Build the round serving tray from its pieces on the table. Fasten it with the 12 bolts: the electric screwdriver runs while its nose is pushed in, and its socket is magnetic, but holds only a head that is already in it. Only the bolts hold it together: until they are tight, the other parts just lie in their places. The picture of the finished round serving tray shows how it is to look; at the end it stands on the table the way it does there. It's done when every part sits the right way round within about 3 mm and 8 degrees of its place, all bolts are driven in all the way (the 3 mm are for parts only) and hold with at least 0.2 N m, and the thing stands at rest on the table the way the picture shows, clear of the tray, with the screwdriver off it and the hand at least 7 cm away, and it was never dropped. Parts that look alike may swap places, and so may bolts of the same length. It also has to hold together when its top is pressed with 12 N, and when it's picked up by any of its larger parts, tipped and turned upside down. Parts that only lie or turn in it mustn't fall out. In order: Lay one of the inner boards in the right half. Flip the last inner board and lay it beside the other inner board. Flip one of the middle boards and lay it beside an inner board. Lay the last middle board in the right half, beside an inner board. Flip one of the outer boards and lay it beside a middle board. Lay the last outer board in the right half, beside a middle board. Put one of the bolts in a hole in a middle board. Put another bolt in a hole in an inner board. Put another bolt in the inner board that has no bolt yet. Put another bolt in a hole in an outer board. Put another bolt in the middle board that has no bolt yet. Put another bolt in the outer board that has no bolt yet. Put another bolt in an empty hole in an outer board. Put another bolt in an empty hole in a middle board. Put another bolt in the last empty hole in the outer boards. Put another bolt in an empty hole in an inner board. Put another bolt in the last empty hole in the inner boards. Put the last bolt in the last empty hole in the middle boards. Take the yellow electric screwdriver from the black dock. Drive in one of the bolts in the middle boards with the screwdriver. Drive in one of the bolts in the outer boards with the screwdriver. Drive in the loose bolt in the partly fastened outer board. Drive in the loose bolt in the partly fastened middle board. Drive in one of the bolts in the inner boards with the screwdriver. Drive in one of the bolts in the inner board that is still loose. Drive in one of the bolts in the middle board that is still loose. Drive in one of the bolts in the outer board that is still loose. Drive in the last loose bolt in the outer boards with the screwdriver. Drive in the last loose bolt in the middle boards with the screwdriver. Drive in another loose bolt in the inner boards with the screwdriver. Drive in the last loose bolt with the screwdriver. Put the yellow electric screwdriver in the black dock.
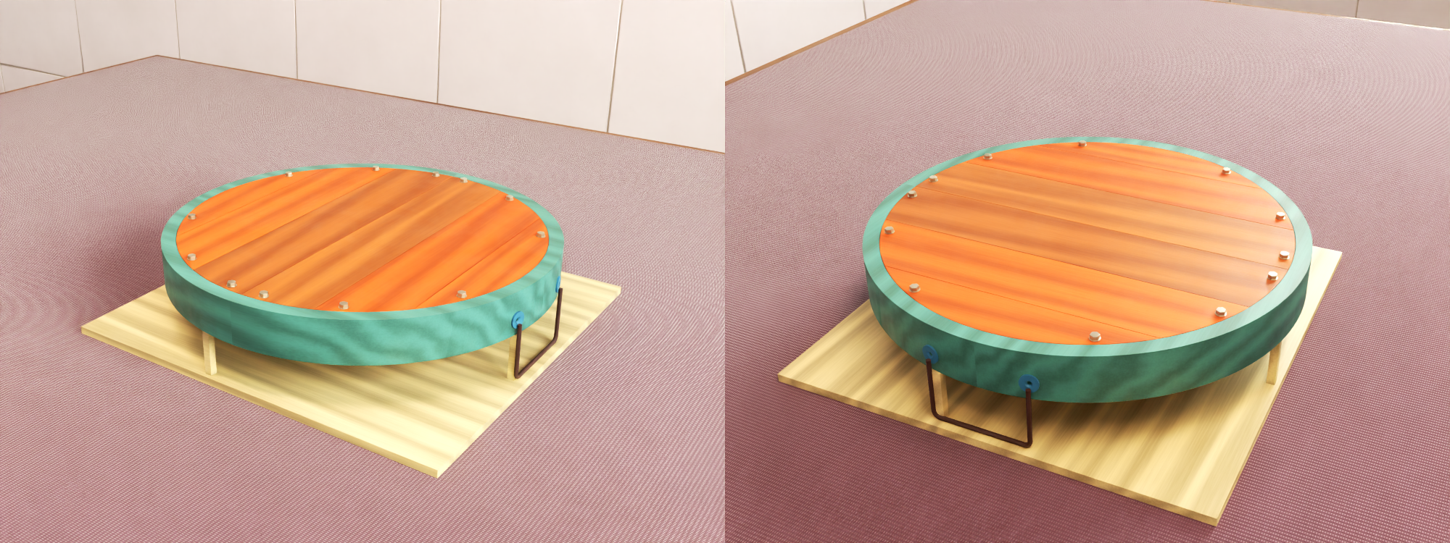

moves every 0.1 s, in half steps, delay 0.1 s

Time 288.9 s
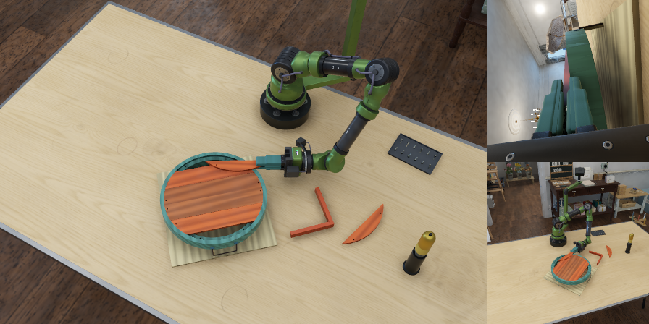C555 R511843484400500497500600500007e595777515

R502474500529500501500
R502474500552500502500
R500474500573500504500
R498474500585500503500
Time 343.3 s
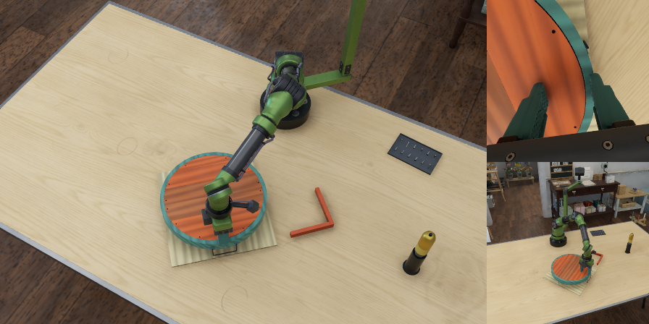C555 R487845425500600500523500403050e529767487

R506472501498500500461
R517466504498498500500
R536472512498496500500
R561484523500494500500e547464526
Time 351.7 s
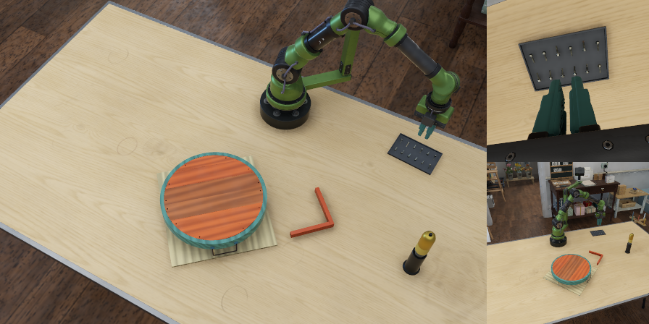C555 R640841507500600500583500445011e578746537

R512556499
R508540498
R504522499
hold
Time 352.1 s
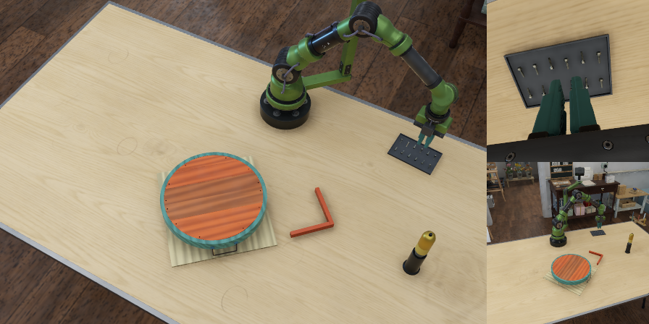C555 R641849507500600500583500444011e582750535

R500502498
hold
hold
R500500500
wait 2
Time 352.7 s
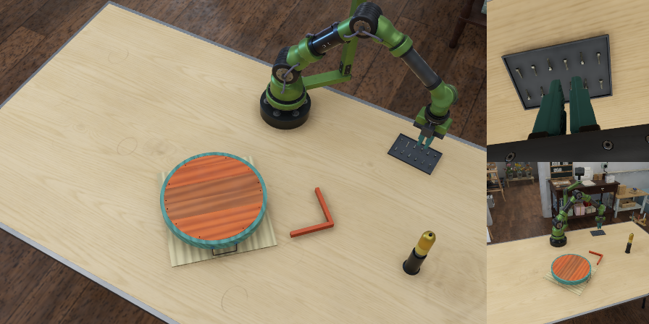C555 R641850507500600500583500444011e582750535

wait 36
R500502502
R503510505e503504493
R507522511
R510536518e516516488
R514546524
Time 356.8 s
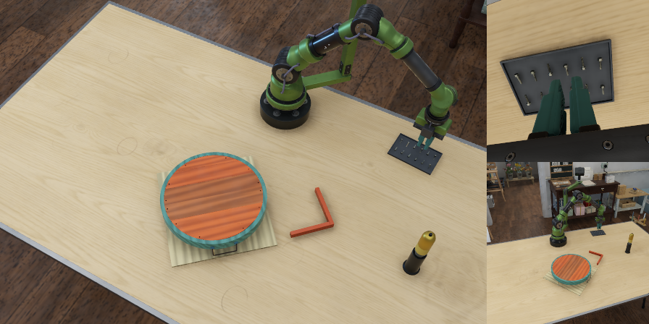C555 R642853509500600500583500444011e583751534

R512542516
R508530508
R503518503
R500510502
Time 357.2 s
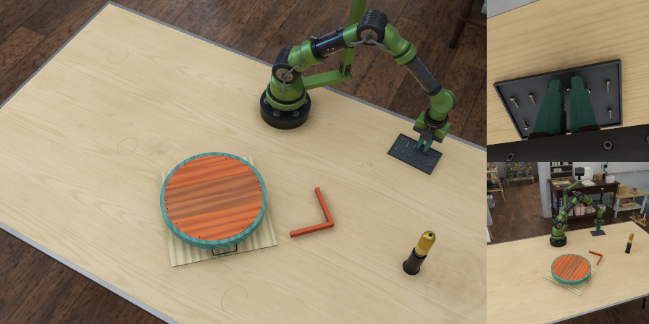C555 R645861512500600500583500444011e587755533

R500508502
R500506502
hold
R500502500
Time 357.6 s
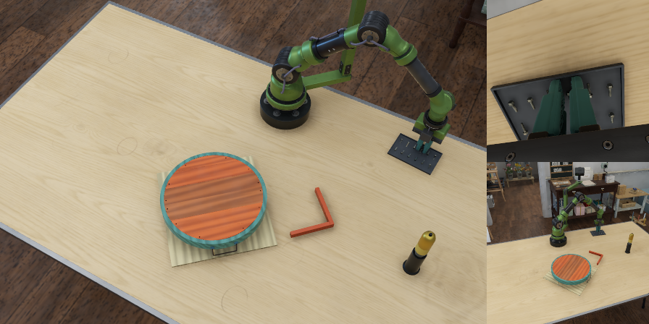C555 R645863512500600500583500444011e588756533

R500502500500500500489
hold
hold
hold
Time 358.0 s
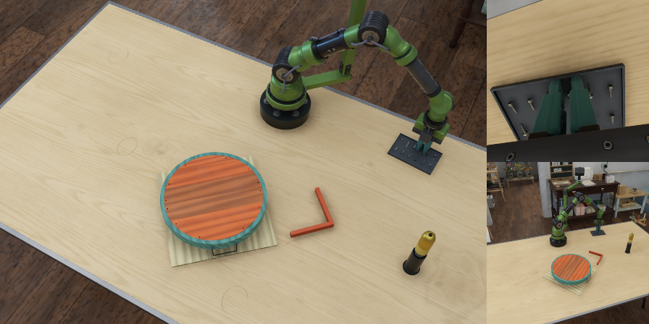C555 R645863512500600500583500444008e588756533

hold
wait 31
R498490500
R498480499
R486476493500494502500
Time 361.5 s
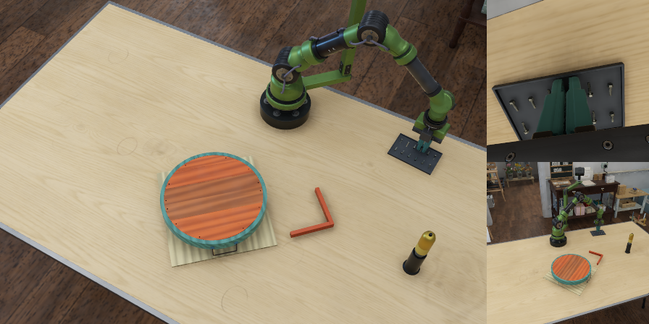C555 R644861512500600500583500444006e587755533

R468480487501488506500
R443486476500482510500
R424488464502474516500
R410488457502466518500
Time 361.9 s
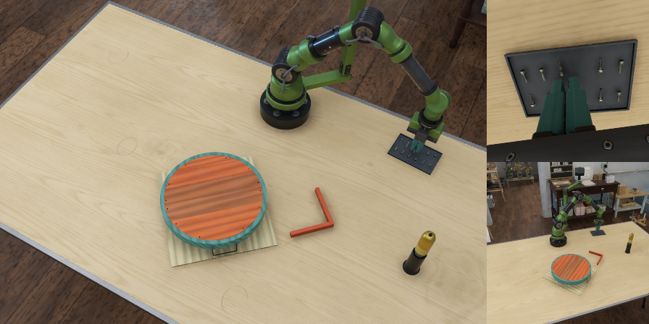C555 R636858508495600500588504453006e583752532

R405488454503464520500
R401490453505462521500
R399490456507458523500
R401488455512456524500
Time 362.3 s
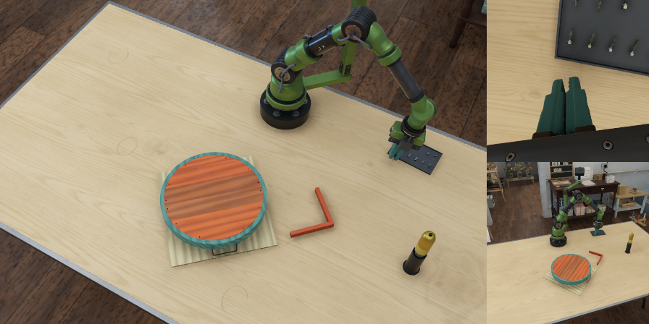C555 R615855498481598500596519479006e577748529

R405484454515454527500
R407482452517452529500
R406482450519452528500
R403482447521452528500
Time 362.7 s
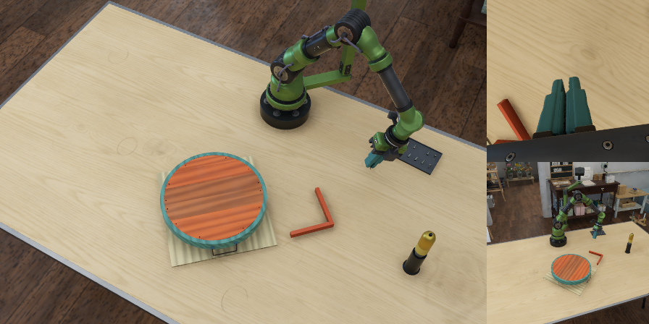C555 R595852488463593500592537515006e572746525

R403482445523452528500
R404482449527452529500
R405482452530452530500
R403480455532454530500
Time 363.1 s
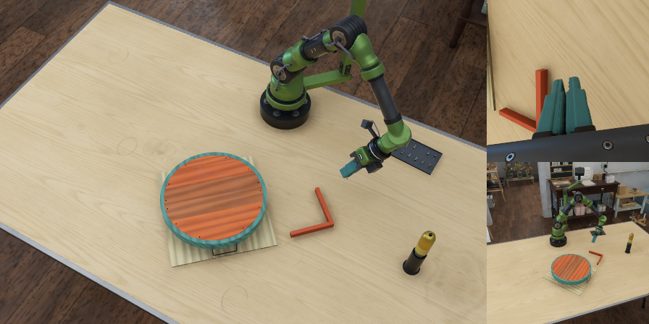C555 R572847476442582500567548556006e568747519

R400478458534454529500
R398476468535456529500
R397476479538460530500
R397478497540462532500
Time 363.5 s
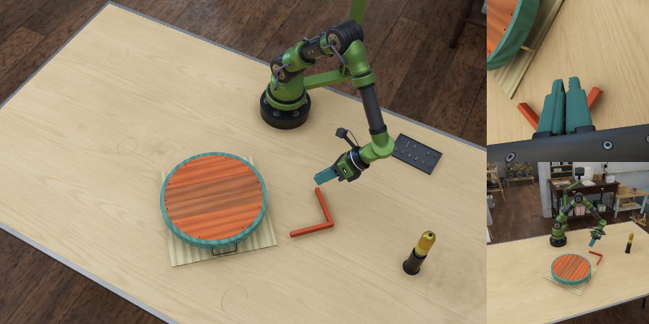C555 R553843469428570498539542582006e566748516

R396478512542464531500
R402478529544468529500
R411478541543472527500
R430480543536478524500
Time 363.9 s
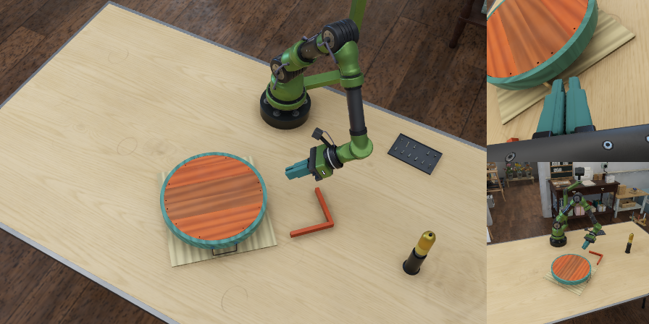C555 R531838472415553498509519598006e563746516

R449484537529484520500
R469490524519490512500
R484496512
R495500505502498501500
